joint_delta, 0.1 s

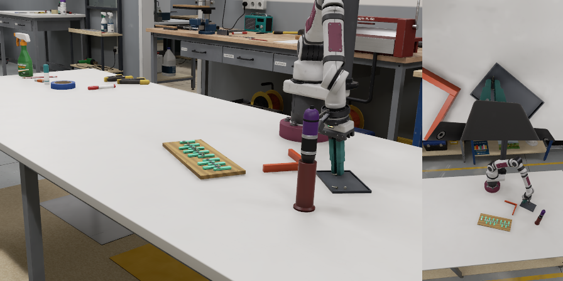R joints -46 47 100 0 48 -155, 245 300 778, -19 1 -98, 3 100 0, 6. Camera 1346 1030 1213, -64 -71 -27, -75 66 2

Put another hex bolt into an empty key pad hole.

R502484501490518519500
